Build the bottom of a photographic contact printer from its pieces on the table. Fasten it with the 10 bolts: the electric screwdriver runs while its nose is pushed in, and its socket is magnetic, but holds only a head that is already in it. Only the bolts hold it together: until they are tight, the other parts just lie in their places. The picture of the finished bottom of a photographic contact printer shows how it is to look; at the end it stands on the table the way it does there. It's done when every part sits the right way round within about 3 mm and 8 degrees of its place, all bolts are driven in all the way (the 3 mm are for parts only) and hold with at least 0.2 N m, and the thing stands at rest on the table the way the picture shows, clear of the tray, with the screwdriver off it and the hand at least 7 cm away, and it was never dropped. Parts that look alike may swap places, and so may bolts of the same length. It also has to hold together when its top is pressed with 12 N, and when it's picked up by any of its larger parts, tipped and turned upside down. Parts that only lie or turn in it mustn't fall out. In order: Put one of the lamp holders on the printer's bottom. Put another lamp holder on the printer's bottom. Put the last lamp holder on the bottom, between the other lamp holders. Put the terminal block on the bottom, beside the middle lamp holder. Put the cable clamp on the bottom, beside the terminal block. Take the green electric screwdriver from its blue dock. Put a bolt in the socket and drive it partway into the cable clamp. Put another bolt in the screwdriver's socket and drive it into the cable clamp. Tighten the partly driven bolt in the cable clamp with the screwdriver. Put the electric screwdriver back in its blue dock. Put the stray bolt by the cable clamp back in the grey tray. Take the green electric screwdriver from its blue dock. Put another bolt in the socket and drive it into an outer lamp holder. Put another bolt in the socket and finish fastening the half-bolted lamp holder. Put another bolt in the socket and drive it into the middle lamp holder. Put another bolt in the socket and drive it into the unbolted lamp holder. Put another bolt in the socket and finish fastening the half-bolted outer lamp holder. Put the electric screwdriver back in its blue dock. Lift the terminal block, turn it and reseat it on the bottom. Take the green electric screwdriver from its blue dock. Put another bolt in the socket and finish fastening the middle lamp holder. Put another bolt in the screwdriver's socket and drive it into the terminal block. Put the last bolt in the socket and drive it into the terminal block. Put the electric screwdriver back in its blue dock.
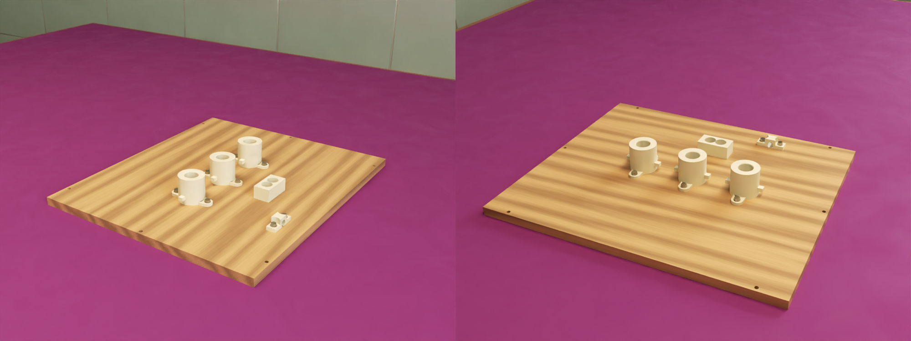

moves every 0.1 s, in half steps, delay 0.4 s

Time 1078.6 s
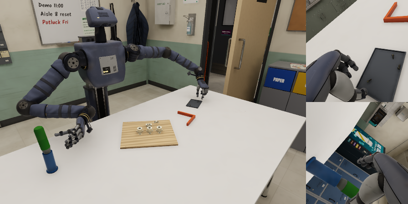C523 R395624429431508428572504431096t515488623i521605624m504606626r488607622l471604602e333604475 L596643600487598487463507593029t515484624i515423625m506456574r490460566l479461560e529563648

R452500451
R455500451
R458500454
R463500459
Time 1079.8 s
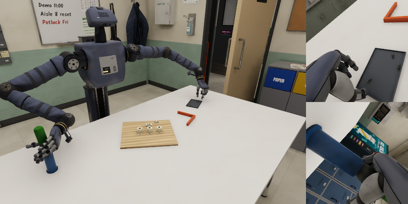C523 R374624407431508428572504431096t515488623i521605624m504606626r488607622l471604602e321579469 L596643600487598487463507593029t515484624i515423625m506456574r490460566l479461560e529563648

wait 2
Rt501503501i500494502m500499500
Rt507517504i501466500m500480499r500490501l501499501
Rt513541501i500437477m501446480r500457495l502480507
Rt514560489i499445446m501439453r501435468l506444497
Rt511553481i500477442m501461444r503446444l506435467
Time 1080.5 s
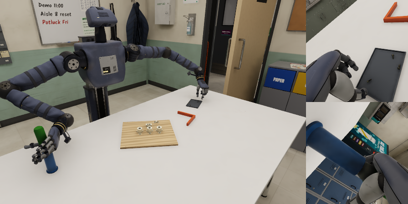C523 R373624406431508428572504431096t515488623i521605624m504606626r488607622l471604602e321578469 L596643600487598487463507593029t515484624i515423625m506456574r490460566l479461560e529563648

Rt506530483i500500465m500488465r502477446l504460444
Rt504514489i500505482m500499485r501497473
Rt500511490i500504486m500501487r500501485l500503480
Rt499511491i500506486m500501486r500502484l499508479
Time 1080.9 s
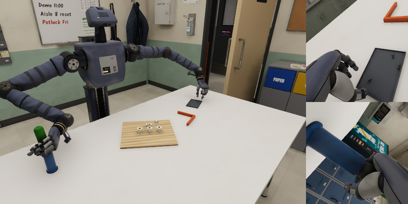C523 R373624406430507429572504430000t529539621i521538587m505544591r489548603l476560608e321578469 L596643600487598487463507593029t515484624i515423625m506456574r490460566l479461560e529563648

Rt501510493i500506485m500502485r500503483l500507478
Rt502507494i500508484m500503484r500504482l500507478
Rt501506495i501508483m500504483r500505481l500509476
R508500507t500507494m500505483r500506480l501508477
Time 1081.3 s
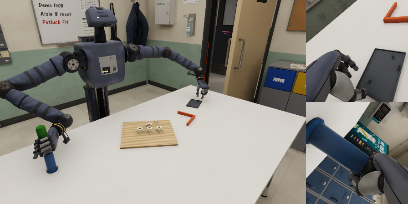C523 R372624406430507429572504430000t533558607i520537576m505538577r490534575l478533573e321577469 L596643599487598487463507593029t515484624i515423625m506456574r490460566l479461560e529563648

Rt499507495m500506482r499509477l501508476
Rt499507496i500509483m500506481r500507479
Rt499507496r500507478l500508477
Rt499508496m500506481l501508476
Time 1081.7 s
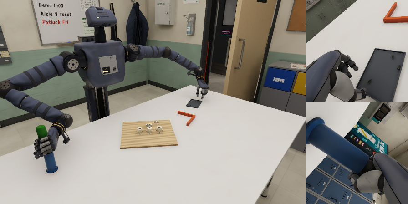C523 R372624406430507428572505431000t535562602i520536575m505537576r490534573l478532572e321577469 L595643599487598487463507593029t515484624i515423625m506456574r490460566l479461560e529563648

Ri501509483m500506480 Lt500503501i499496501
Rt498509496i501508482r500507477l501508475 Lt500512501i499486501
Rm500506479 Lt500521500i500478500
Rt498510495r500507476l501509474 Lt501523498i501478498
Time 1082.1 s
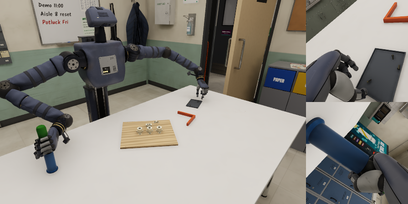C523 R372624406430507428572505431000t535563602i520536575m505536575r491533573l478531571e321577469 L596643599487598487463507593029t515484624i515423625m506456574r490460566l479461560e529563648

Rt498511494i500508482m500506479 Lt500517497
Rt498511493i500508482m500506479l500509474 Lt500508498
Ri500508481m500506478r499508476l500510475 Li500497499
Rt497510493l500510475
